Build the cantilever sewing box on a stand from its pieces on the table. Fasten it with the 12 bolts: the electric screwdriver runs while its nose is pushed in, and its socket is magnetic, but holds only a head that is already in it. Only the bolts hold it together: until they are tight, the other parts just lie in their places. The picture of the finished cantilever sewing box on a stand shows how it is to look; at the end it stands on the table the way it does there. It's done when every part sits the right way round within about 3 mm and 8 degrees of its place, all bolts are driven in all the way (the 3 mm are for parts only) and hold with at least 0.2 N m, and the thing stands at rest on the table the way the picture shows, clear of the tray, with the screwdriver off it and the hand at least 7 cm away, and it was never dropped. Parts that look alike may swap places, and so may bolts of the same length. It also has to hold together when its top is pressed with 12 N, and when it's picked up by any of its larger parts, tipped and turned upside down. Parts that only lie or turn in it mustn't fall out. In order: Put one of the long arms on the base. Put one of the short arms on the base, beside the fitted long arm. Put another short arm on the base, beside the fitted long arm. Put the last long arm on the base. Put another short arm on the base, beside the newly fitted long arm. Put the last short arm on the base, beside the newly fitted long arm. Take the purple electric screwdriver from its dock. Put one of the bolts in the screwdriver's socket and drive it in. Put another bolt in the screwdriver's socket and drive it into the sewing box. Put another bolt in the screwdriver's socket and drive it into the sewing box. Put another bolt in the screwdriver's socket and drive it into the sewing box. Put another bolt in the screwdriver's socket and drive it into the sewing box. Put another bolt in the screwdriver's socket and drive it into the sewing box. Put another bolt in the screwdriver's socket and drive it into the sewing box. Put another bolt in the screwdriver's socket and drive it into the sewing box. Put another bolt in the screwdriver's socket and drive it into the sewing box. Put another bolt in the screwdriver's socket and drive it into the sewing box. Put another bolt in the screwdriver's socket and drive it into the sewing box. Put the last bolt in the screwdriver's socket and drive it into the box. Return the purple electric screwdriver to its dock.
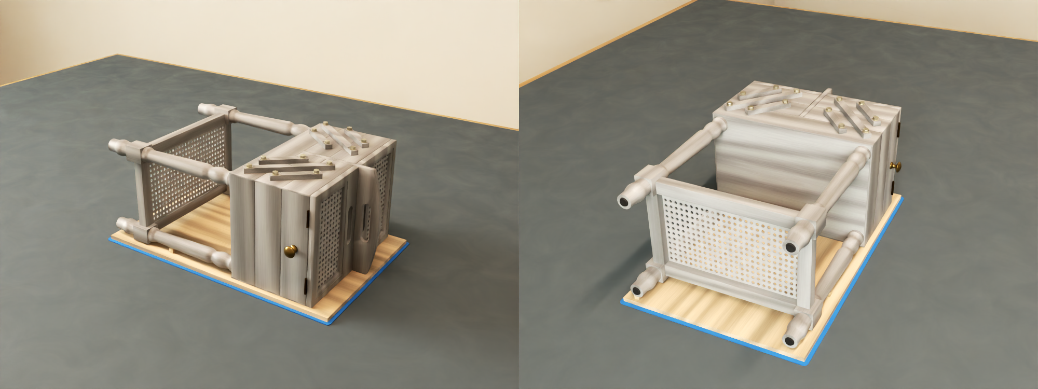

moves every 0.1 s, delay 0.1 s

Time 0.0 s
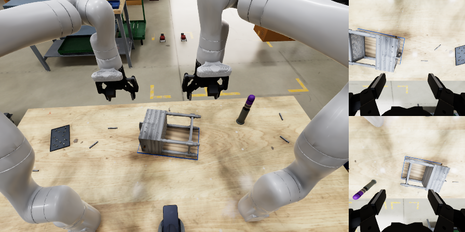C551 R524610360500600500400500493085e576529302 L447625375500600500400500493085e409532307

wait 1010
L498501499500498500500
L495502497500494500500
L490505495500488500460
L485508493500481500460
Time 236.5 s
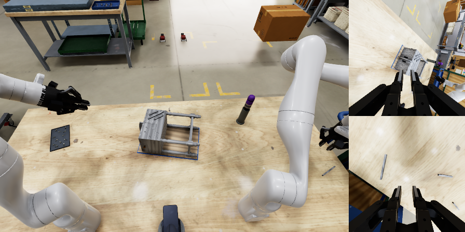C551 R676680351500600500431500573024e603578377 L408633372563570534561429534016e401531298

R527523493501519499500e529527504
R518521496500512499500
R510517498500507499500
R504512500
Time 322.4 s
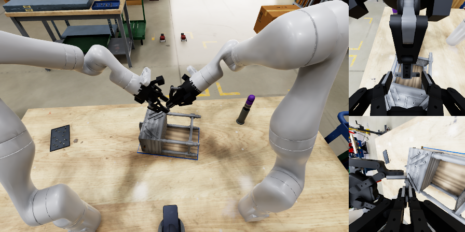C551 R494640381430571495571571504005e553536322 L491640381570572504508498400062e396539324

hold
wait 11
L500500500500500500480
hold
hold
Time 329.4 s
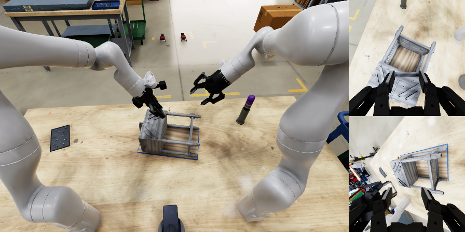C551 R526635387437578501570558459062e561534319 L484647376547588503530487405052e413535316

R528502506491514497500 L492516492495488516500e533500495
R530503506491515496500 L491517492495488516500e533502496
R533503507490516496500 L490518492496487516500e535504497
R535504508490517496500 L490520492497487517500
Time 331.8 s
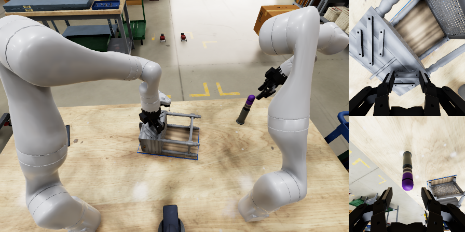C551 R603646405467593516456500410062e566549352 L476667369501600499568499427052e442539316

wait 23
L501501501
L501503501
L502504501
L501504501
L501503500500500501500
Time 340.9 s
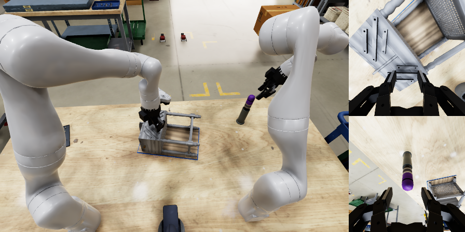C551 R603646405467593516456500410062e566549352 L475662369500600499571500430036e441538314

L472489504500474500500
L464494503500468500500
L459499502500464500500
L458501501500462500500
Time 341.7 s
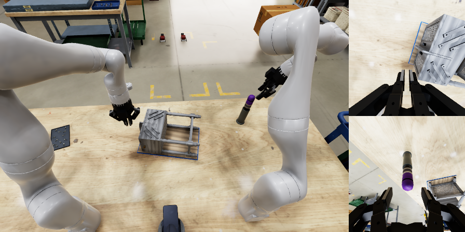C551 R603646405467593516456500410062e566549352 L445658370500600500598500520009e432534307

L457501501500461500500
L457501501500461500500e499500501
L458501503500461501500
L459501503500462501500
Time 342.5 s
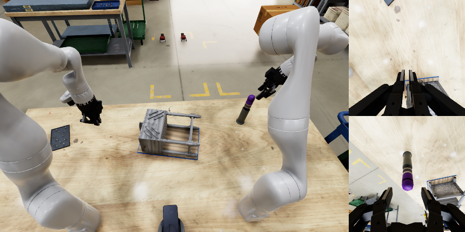C551 R603646405467593516456500410062e566549352 L410658371501600500520500598009e429534309

L459499502500462500500
L458499502500461501500
L458498503500461501500
L459501502500461500500
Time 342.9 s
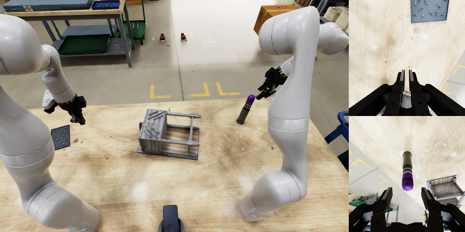C551 R603646405467593516456500410062e566549352 L393658372500600501463499593009e429536315

L459505501500462500500
L461510499499462500500
L464514499500461500500e498518536
L468520499500461500500
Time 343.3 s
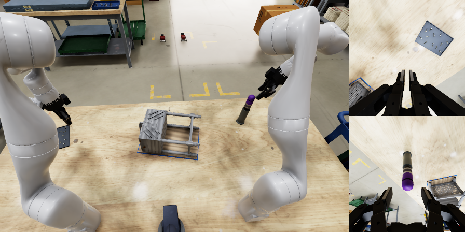C551 R603646405467593516456500410062e566549352 L376661373500600500418500558009e427540327

L470526499500461500500
L470529501500461500500
L469529501501462500500
L470529501501462500500
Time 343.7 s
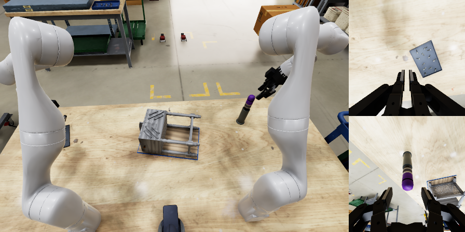C551 R603646405467593516456500410062e566549352 L363672373500600499400500503009e425551344

L470529499500461501500
L473530499500463501500
L476530500501467500500
L481528501501474500500
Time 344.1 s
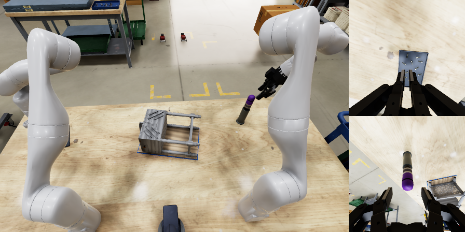C551 R603646405467593516456500410062e566549352 L350684374500600499413499450009e418564359

L486524501501482500500
L493518502501490500500
L497512501
L501506501
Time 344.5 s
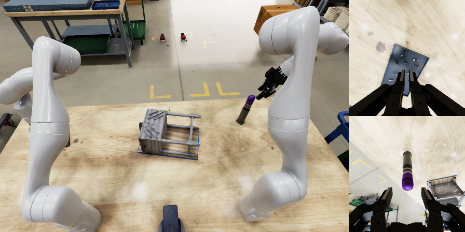C551 R603646405467593516456500410062e566549352 L345694374500600500428500431009e412573367

hold
L500500500500500500500
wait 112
R499501500 L500501500
R498503500 L501504501
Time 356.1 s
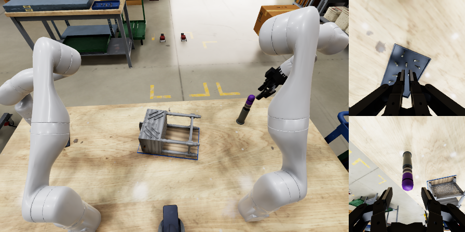C551 R603646405467593516456500410062e566549352 L345695374500600500428500431009e412574367

R497506501 L501507501
R496509501 L501508501
R495514501 L500508500
R494518501 L501507500
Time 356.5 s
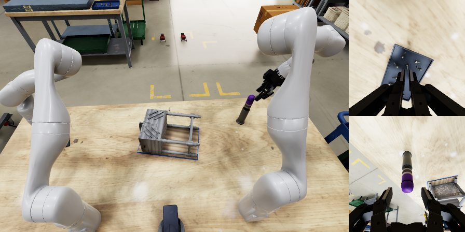C551 R601649405467593516456500410062e565549353 L345697375500600500428500431009e411575368

R493520502 L500505499
R493518503 L500503500
R494517503 L500503500
R495515503e495507508 L501503500
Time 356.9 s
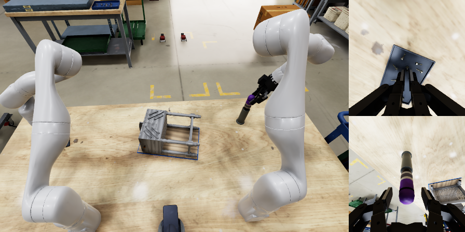C551 R599657406466593516456500410062e564551355 L346699374500600500428500431009e411577369

R495512502 L500503500
R496508501 L500503500
R498504501 L500503500
L500503500
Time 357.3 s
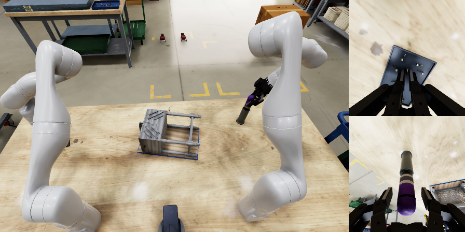C551 R597662407467593516456500410062e562554358 L346701375500600500428500431009e411577369

R500501500 L500502500
R501500500500500500460 L500502500
hold
hold
hold
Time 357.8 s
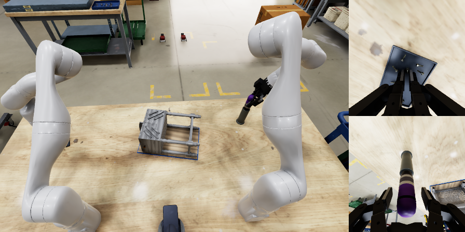C551 R597662407467593516456500410061e562554358 L346701375500600500428500431009e410578369

hold
hold
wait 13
L500502500500500500491
R499500500
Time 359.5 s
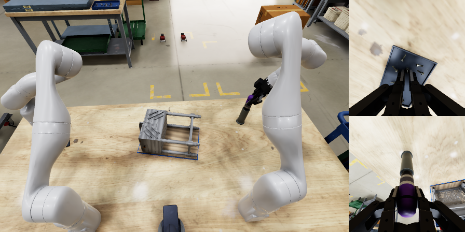C551 R597662407467593516456500410033e562554358 L346701375500600500428500431009e410578369

R499499500
R499495500
R499489500 L501499500
R500480501
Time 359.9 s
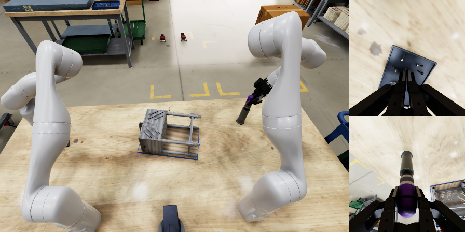C551 R597662407467593516456500410033e562554358 L345701374500600500428500431002e410578369

R502472501
R502465500 L500502501
R499460501e499488484
R498459501
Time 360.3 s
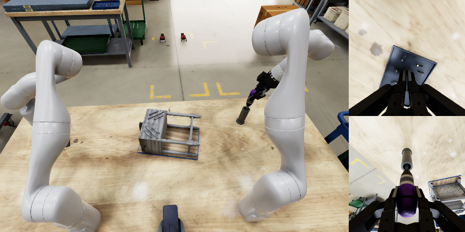C551 R597651407467593516456500410033e563550353 L346701375500600500428500431002e411577369

R499460500
R500465500
R500471501
R500479502
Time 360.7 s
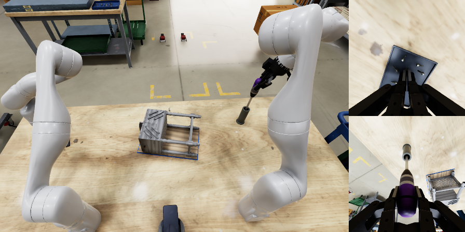C551 R596635407467593516456500410033e563545346 L346701375500600500428500431002e411578369

R501486501
R500493500
hold
hold
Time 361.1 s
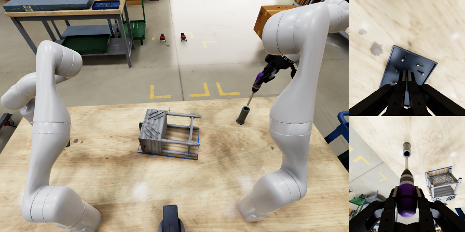C551 R596628408467593516456500410033e564544344 L346701375500600500428500431002e411578369

hold
hold
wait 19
L500499499
L500496499
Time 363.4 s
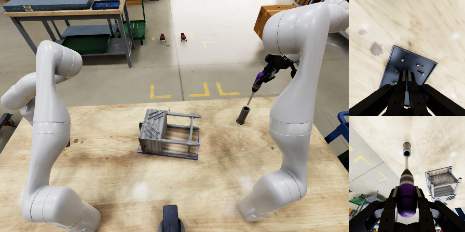C551 R596628408467593516456500410033e564544344 L346701375500600500428500431002e411578369

L501491500500503500500
L503487501500507499500
L508485501501513498500
L513484501502520497500
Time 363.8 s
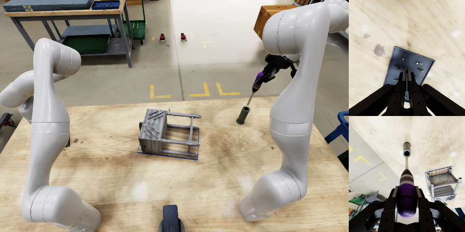C551 R596628408467593516456500410033e564544344 L347697375501600500423501436002e411575368

L520487501502528496500e493472478
L523489502503534495500e482464469
L523490503504535495500e473462463
L522490504505535495500e469466461
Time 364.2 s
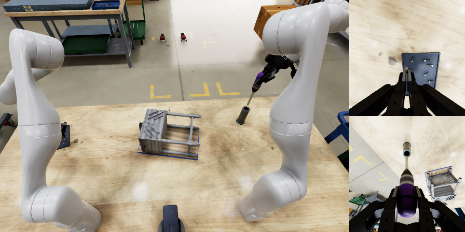C551 R596628408466593516456500410033e564544344 L355692375508600502404508475002e408563358

L523490503506534496500e469471462
L522489503507533496500e473477466
L522489503507532496500e478483471
L522491503507531496500e480488476
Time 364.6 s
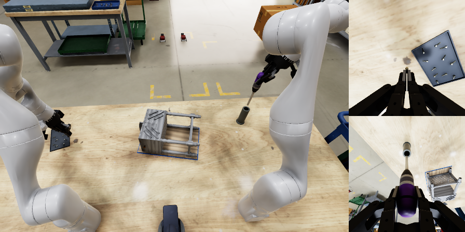C551 R596628408466593516456500410033e564544344 L365688376516599506404514525002e395551343

L522492503508531496500
L521493503508530497500e482493480
L521493502508529497500
L520492503509529497500e483495482
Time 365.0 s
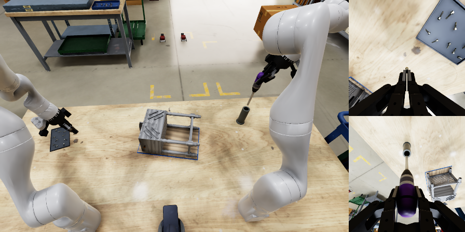C551 R596628408466593516456500410033e564544344 L374684377523597507426513566002e388547334

L520492502510529497500
L519492503511528497500e483497483
R497498499 L520492502511528497500e479499482
R493498498500499501500 L520493502511528497500
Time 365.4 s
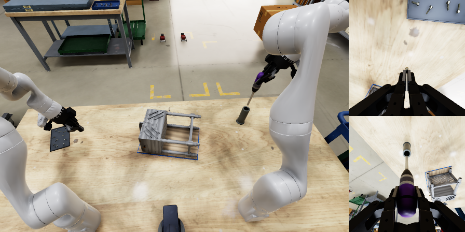C551 R596628408466593516456500410033e564544344 L383681378531595510461503592002e381545327

R487497497e494498495 L521493502512528497500
R481497497500498502500 L520492502512528498500
R475496496500496503500 L520491501513528498500
R470497495500495503500 L520491502514527498500
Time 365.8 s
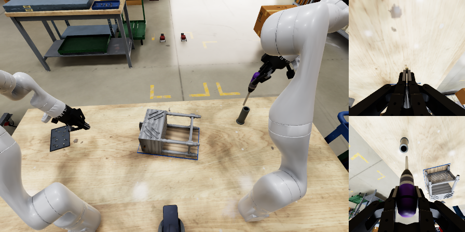C551 R590627406464592515458499409033e561543342 L391678378538592512503487599002e375544321

R465496494500495504500 L521493503514527498500e485502490
R463495493500496504500 L521493503514527499500
R463494492500496504500e490494484 L519493503515527499500
R461494492501495504500 L518492503516526498500
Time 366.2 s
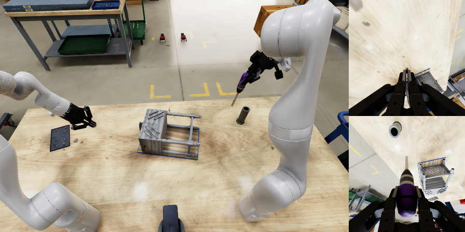C551 R575626404458590513465497407033e558541336 L400674379545588513540467585002e370545318

R460493493501495505500 L519492502516526498500
R458494494500495505500 L520492502517527499500
R458494494500495505500 L520493502518527500500
R459496493500495504500e492497488 L519493501518526499500
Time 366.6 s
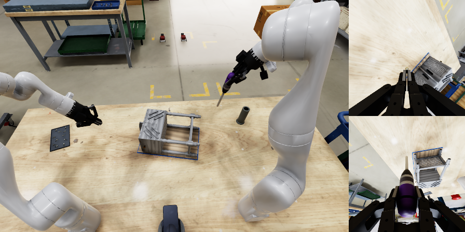C551 R558624401452587510472495404033e555538329 L408671380552584515568449552002e365547314

R461496492501495505500 L520492500519526499500
R458494492501495505500 L521491501521527500500
R456492492501495505500 L524489503522528500500
R453491492501494505500 L525489503523529500500e474517496
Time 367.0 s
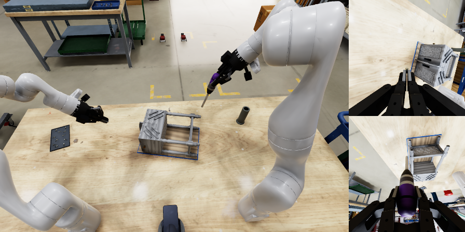C551 R540622398445583507479495402033e553537324 L416668381558579517580440505002e357550311

R453490492501494506500 L525490503524529500500
R451489492501494506500e493499490 L525491503526528500500
R451490491502495506500 L525491503527528500500
R453491492502495506500 L525491503527527501500
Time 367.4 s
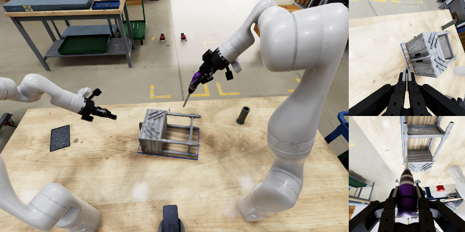C551 R519618395438579503488495401033e550536319 L427663383565573519571449451002e347557311

R454492492501495506500 L524490504527526501500
R453492493501495506500e489503498 L525491504528526501500
R451493493502494506500 L524491504528524501500
R452492493502495506500 L522492502525521501500
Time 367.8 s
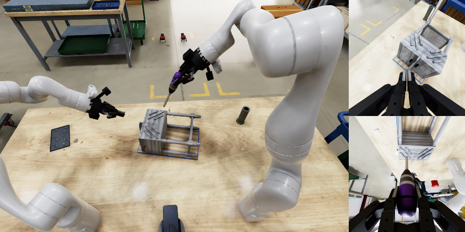C551 R499615391432573499497496400033e547536316 L438660385572566520544479413002e338568313

R453492492502495507500 L517493501521517501500
R455495491502496506500 L512495500514512501500
R460498493502496505500e487504499 L507496500509507500500
R467501494501497504500
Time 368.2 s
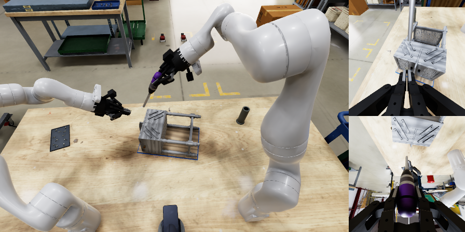C551 R479613388426568496504499400033e543537316 L444657385576562521523505403002e333576316

R475503497501498503500 L500500500501501500500
R485504499
R493504500
R498503500500500501500
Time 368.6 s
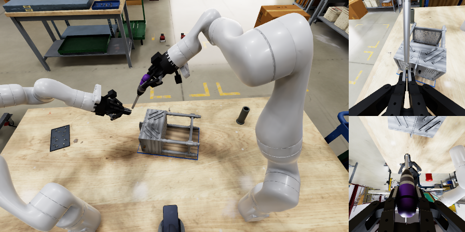C551 R470615387424565495507500400033e538539316 L445656385576561521521507403002e332577317

R499502500
hold
hold
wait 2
R500499500
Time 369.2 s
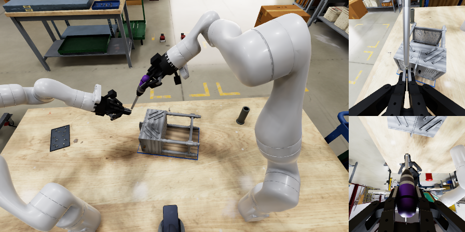C551 R469615387424565495507500400033e538540316 L445657385576561521521507403002e332577317

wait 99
R500502500
R499506499
R498507500
R498505500 L500499500
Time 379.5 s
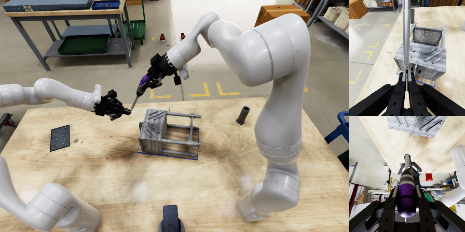C551 R469617387424565495507500400033e537540317 L444657385576561521521507403002e332577317

R499502501
R498502500
hold
R498502499
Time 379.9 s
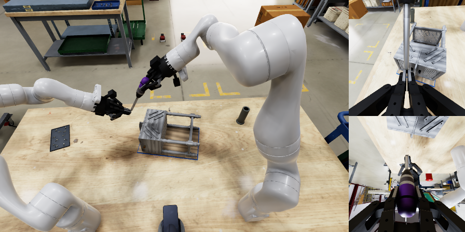C551 R468618387424565495507500400033e537540317 L444657385576562521522507403002e332577316

R499502499
hold
hold
hold
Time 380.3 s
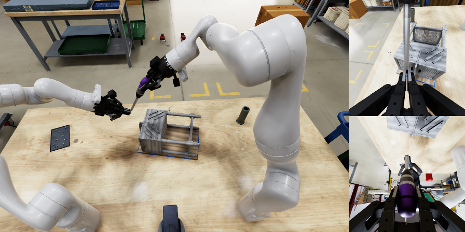C551 R468618387424565495507500400033e537540317 L444657385576562521522507403002e332577316

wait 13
R499500499
R500499499
R500498499
hold
hold
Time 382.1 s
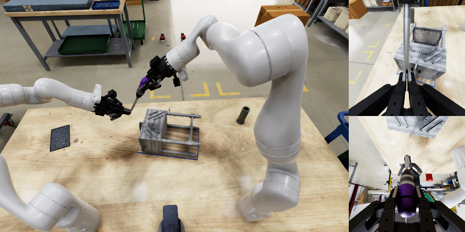C551 R468618387424565495507500400033e537540317 L444656385576562521521507403002e332577317

R499501500
R499502500
R499503500
R499503500
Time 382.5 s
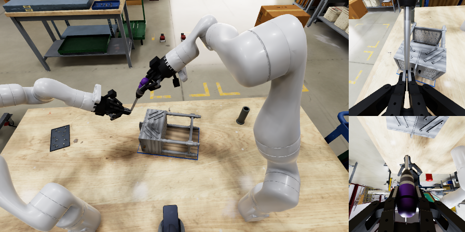C551 R468619386424565495507500400033e537540317 L444656385576562521522507403002e332577316

R499502500
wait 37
L501499500500500499514
L501499500500500499506
hold
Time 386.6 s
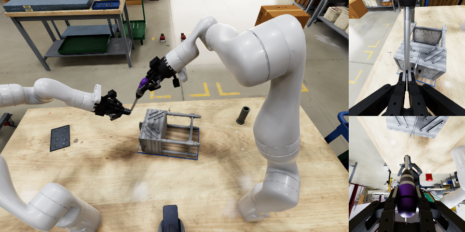C551 R468619387424565495507500400033e536540317 L444657385576562521522507403002e332577317

hold
hold
hold
hold
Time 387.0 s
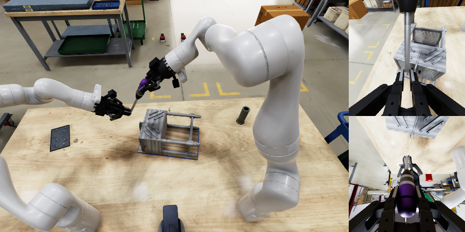C551 R468619386424565495507500400033e536541317 L445656385576561521522507403012e332577317

L499499500
L496497499
L491494498
L485492497498499500500
R501497500 L481493497493495500500
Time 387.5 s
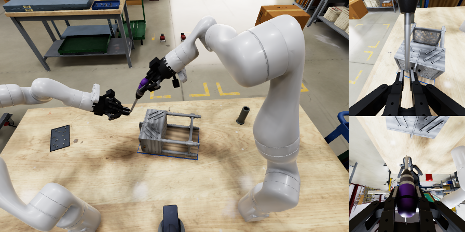C551 R468619386424565495507500400033e536541317 L443655385576561521522507403012e331577314

R502495499500501499500 L477496497488490501500
R504493493500502496500 L474502498482485501500
R505493484499504492500 L471508500477481500500
R504496476499506488500e508490467 L473511500476480500500
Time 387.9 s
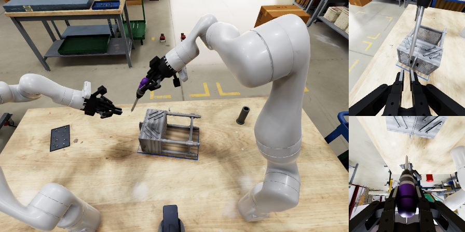C551 R469618385426567496506500400033e537539315 L433654384573565521535491407012e333571307

R503499472499507486500e502493461 L477510500479481501500
R503502470499507485500e496497460 L481509499481482501500
R503503470499508484500e490501461 L479508500482481501500
R502505469499509484500e484506460 L476509501480479502500
